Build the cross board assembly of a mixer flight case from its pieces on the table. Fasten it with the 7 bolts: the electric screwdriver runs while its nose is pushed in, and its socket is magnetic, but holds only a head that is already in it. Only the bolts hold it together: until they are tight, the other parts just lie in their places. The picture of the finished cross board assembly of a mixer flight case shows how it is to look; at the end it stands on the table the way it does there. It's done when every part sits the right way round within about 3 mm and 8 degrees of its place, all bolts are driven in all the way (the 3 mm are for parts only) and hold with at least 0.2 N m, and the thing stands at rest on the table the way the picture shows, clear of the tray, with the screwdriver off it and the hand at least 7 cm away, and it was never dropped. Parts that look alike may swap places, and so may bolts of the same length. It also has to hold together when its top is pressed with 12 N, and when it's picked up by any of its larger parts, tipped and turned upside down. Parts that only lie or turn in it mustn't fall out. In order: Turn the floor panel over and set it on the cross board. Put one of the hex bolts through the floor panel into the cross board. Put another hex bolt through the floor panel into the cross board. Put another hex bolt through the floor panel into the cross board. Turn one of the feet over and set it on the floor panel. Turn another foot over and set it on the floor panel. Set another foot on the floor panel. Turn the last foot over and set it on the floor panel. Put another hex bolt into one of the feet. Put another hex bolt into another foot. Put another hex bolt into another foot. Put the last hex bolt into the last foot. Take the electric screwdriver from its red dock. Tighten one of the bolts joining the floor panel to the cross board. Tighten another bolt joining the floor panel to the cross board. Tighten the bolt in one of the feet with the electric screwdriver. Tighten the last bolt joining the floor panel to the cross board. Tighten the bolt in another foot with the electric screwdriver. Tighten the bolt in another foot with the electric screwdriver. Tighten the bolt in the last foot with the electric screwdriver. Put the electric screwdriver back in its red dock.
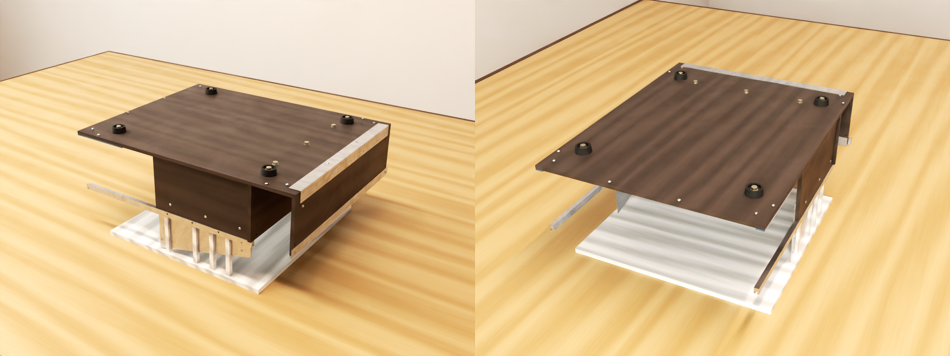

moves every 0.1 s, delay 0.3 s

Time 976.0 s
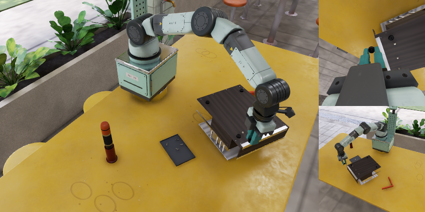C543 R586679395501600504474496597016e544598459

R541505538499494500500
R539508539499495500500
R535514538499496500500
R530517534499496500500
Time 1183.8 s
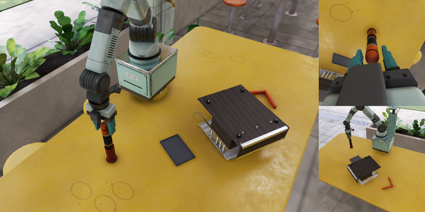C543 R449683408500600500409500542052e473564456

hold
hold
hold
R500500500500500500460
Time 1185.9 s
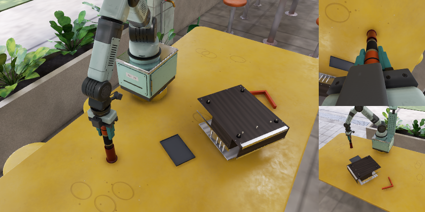C543 R449689408500600500409500542034e472567453

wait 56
R500495500
R500488500
R500475500
R500460499
R502450499
R505447500
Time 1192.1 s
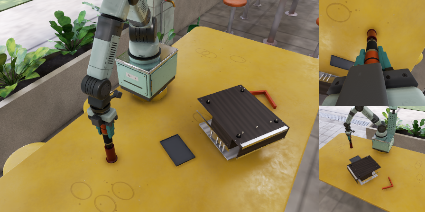C543 R449687408500600500409500542034e472566454

R515454501500500501500
R528461502
R540472503
R548478504
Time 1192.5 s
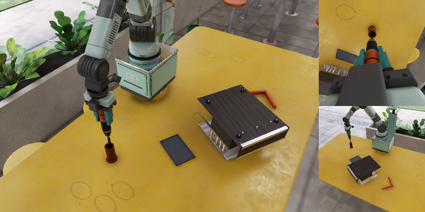C543 R450667408500600500409500542034e475558464

R553484504
R553486504
R554486504
R555487505
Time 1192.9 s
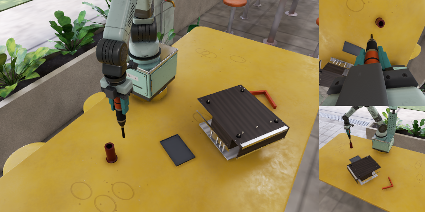C543 R465656409499600500409499542034e483551474

R553489504
R555489504
R554489504
R554489504
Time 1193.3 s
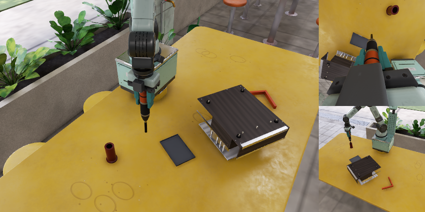C543 R487651411499600500409499542034e490549480

R555490504
R555491504
R554491505
R554492505
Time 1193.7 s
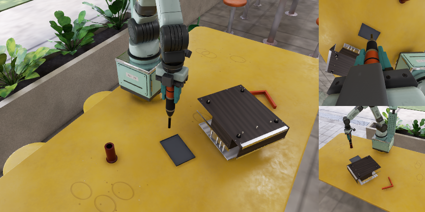C543 R513646413499600500409499542034e496549483

R556492505
R555492504
R555493504
R554494504
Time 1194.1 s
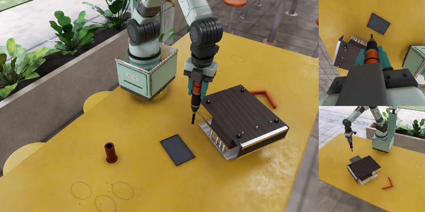C543 R535643416499600500409499542034e503550483

R555494504
R554495504
R556496505
R555497505
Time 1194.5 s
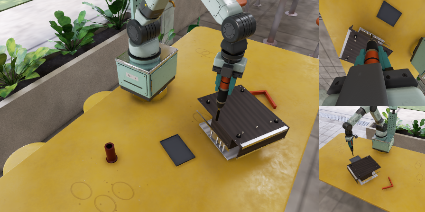C543 R558641418499600501409499542034e513554481

R553498504
R549501503
R543504503
R534508503
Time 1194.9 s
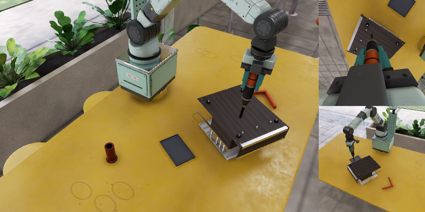C543 R581639420499600501409499542034e525562478

R520509501
R511508501
R503504500
hold
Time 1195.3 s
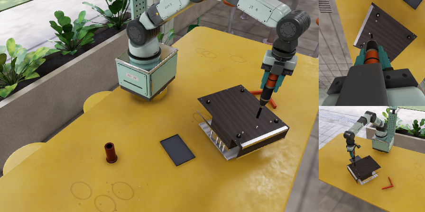C543 R597642421499600501409499542034e536572475

hold
R500499500
hold
Re505500507
hold
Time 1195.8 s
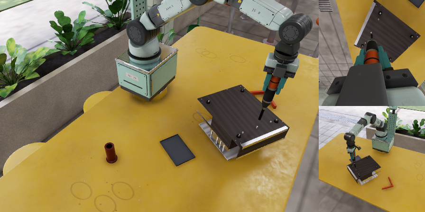C543 R599644421500600500409499542034e538574474

hold
R499499499499500500500
hold
R500498500
hold
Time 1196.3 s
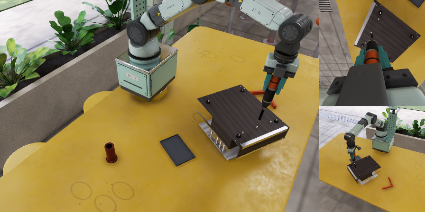C543 R599644422500600501409500541034e540574476

hold
hold
hold
hold
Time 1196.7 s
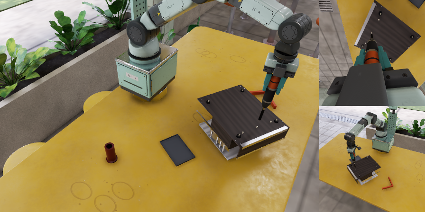C543 R599644421500600500409500541034e539574476

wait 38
R500501500
R501504500501500499500
R501508500
R500511500
R500512500
R500511500
R500510500
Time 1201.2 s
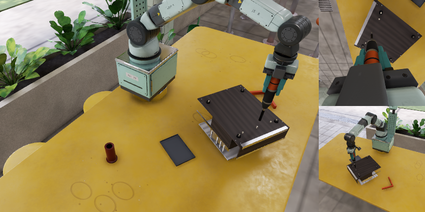C543 R599646421501600501409500541034e540574476

R500508500
R500506500
R500504500
R500503500
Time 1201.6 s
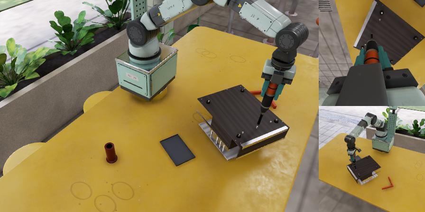C543 R599650421501600501409500541034e540575475

R500502500
R500501500
R500501500
hold
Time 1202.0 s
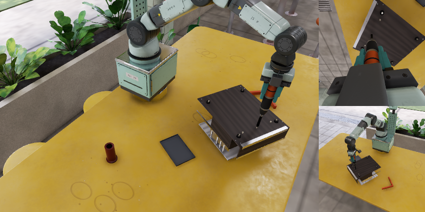C543 R599653421501600501409500541034e541576475

R500500500
R500500500500497500500
R500500500500489500500
R500500500500483500500
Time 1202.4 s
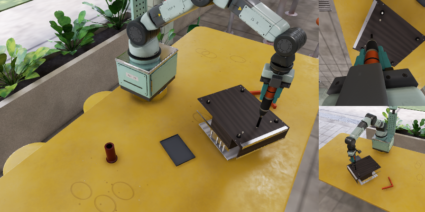C543 R599654421501600501409500541034e541576475

R500499500500480500500
R500499500500480499500
R500499500500480499500
R501499500500480500500
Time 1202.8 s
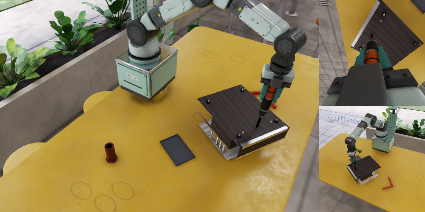C543 R599655421500600501404500529034e541576475

R501499500500480500500
R500499500500480500500
R500498500500481499500
R500499500500481500500
